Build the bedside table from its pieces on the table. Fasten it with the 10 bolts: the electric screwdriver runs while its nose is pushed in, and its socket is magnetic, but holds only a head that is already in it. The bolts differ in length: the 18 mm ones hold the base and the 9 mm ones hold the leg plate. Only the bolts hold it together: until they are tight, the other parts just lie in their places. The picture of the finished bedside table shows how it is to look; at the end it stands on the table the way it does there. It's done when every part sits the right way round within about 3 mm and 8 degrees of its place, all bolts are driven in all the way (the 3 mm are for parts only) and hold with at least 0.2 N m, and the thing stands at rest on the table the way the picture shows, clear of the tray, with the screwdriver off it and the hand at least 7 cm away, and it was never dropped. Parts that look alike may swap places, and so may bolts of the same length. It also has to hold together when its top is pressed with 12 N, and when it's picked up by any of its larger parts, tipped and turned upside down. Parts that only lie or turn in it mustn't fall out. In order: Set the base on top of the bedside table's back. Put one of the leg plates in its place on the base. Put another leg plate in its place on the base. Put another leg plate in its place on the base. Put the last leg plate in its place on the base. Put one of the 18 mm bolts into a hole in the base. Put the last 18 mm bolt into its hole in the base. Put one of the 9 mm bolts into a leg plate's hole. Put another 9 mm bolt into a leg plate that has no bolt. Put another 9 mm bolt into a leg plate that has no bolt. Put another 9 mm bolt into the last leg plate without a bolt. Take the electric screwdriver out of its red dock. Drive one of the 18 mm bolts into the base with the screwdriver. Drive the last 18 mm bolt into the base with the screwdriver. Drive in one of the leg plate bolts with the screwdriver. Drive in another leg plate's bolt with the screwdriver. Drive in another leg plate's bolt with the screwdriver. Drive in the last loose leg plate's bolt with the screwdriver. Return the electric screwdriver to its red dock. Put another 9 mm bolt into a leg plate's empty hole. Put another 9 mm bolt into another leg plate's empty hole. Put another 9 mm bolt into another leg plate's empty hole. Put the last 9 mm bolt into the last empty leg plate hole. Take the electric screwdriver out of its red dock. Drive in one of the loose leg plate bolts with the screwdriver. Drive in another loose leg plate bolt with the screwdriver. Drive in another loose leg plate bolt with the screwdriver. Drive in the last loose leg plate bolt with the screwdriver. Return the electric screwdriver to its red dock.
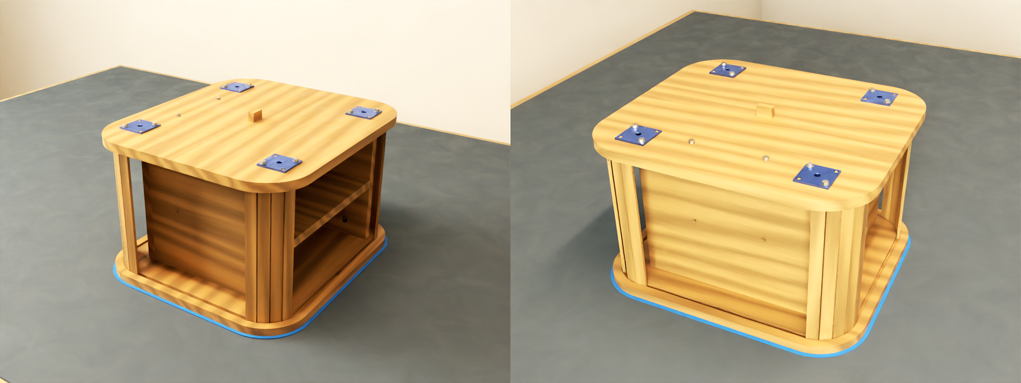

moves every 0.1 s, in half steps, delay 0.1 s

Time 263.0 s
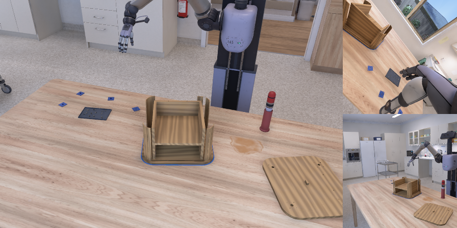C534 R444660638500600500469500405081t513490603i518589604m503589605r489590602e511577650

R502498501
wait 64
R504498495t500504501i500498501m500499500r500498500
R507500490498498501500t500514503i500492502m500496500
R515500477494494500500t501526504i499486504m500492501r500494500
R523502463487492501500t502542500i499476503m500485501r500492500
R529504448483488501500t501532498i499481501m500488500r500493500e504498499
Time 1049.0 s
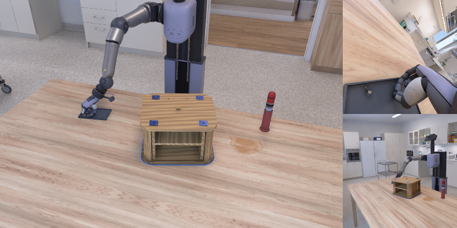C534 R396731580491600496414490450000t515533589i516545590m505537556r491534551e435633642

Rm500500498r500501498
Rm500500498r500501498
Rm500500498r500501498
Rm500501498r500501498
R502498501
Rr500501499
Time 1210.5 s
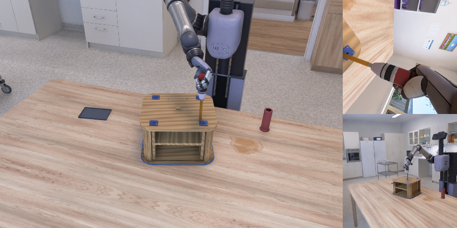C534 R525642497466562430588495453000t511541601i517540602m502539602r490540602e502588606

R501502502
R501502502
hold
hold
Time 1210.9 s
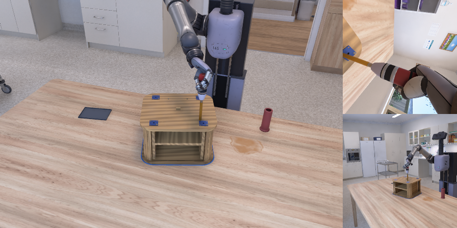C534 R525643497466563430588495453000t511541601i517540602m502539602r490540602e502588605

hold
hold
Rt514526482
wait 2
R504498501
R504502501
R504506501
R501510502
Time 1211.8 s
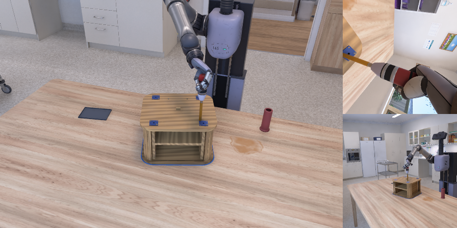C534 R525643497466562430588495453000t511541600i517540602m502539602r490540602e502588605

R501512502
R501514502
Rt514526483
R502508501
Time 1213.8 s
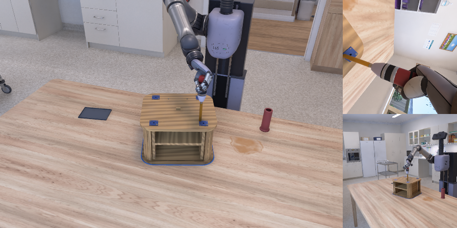C534 R525645497466563430588495453000t511541600i517540602m502539602r490540602e502589605

R502510499
hold
hold
hold
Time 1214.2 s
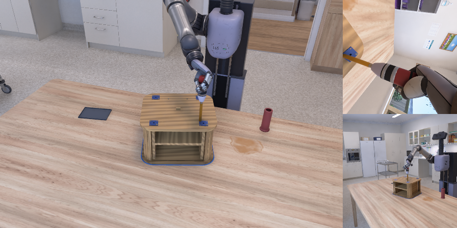C534 R525645497466563430588495453000t511541600i517540602m502539602r490540602e502589605

hold
R502510501
hold
hold
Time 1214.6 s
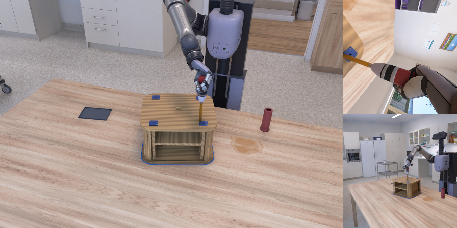C534 R525645497466563430588495453000t511541600i517540602m502539602r490540602e502589605

hold
hold
hold
R500510500
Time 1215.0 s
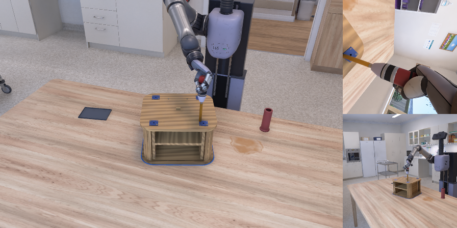C534 R525645497466563430588495453000t511541600i517540602m502539602r490540602e502589605

hold
hold
hold
hold
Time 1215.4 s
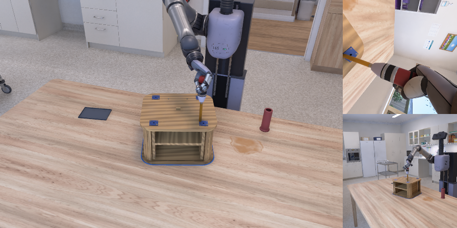C534 R525645497466563430588494453000t511541600i517540602m502539602r490540602e501589605

hold
hold
hold
hold
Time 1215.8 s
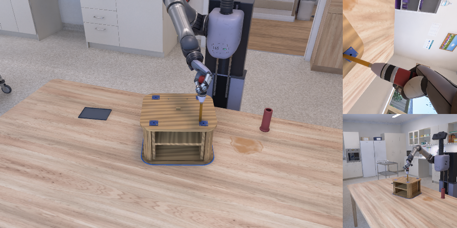C534 R525645497466563430588495453000t511541600i517540602m502539602r490540602e502589605

hold
hold
hold
hold
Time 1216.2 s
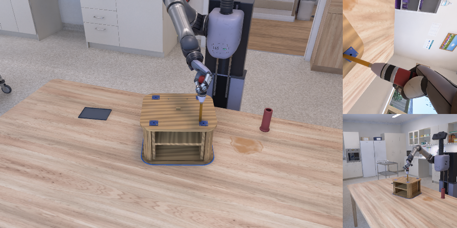C534 R525645497466563430588495452000t511541600i517540602m502539602r490540602e502589605

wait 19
R502508501
R502502501
R502496501
R502486501
R502476501
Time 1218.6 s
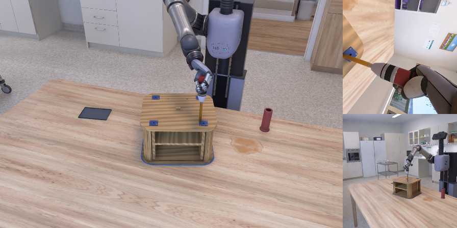C534 R525644497466563430588495453000t511541600i517540602m502539602r490540602e502589605

R502462501
R503450503
R503454505
R503464505
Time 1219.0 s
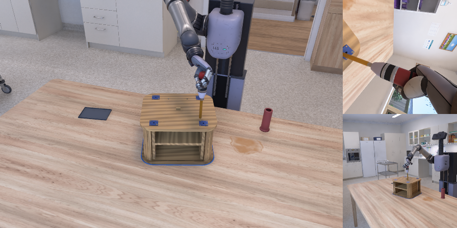C534 R525639497466562430588495453000t511541600i517540602m502539602r490540602e502587607

hold
hold
hold
hold
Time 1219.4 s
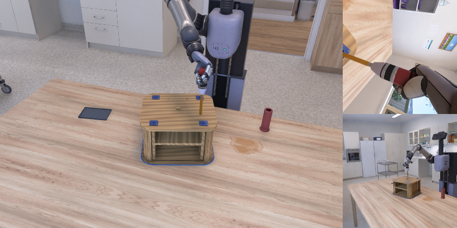C534 R525636497466563430588495453000t511541600i517540602m502539602r490540602e502586607

hold
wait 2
B497503500
B489510500
B477520500
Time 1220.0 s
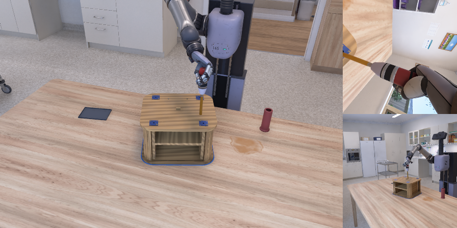C534 R526637498466563430588495453000t511541600i517540602m502539602r490540602e504586608

B466529500
B459535500
B457537500
B459536500
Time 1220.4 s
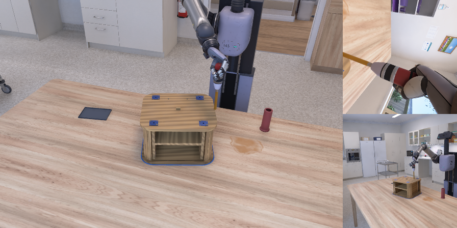C534 R546636510466562430588495453000t511541600i517540602m502539602r490540602e523586619

B465531500
B474523500
B485513500
hold
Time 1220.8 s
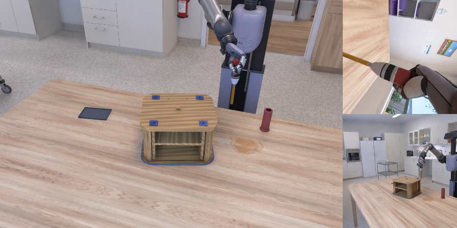C534 R560636518465562430588495453000t511541600i517540602m502539602r490540602e536586627

hold
hold
hold
hold
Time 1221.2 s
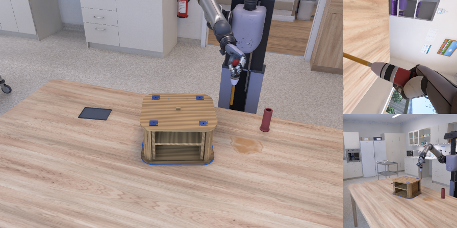C534 R558637517466563430588495453000t511541600i517540602m502539602r490540602e536586627

hold
hold
hold
hold
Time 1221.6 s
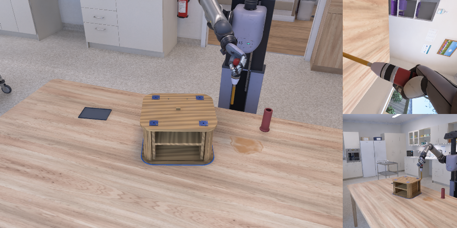C534 R559637517466563430588495453000t511541600i517540602m502539602r490540602e536586627

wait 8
R505498504
R514502508500496500500
R529506516500492500500
R552516529500482500500
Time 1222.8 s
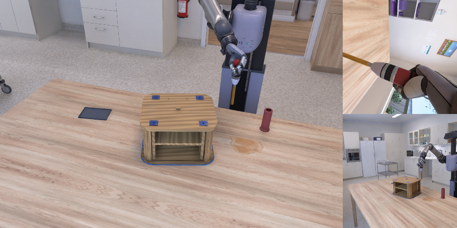C534 R560637518467562429589495454000t511541600i517540602m502539602r490540602e536586627

R575524542500474500500
R596532552500466500500
R606538559500462500500
R613540565501460498500
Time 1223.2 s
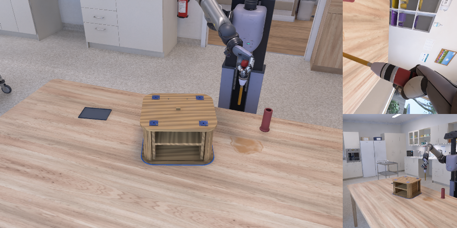C534 R573642524478562425595495468000t511541600i517540602m502539602r490540602e533587627

R616538568502460499500
R617540570502458499500
R618540568500458500500
R616542568500458500500
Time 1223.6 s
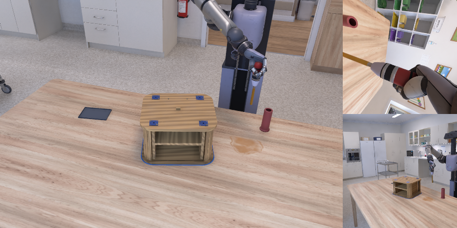C534 R592649535495563422599495490000t511541600i517540602m502539602r490540602e531591625

R613542565500458500500
R607540561501460498500
R597536554501464498500
R577528542502472499500
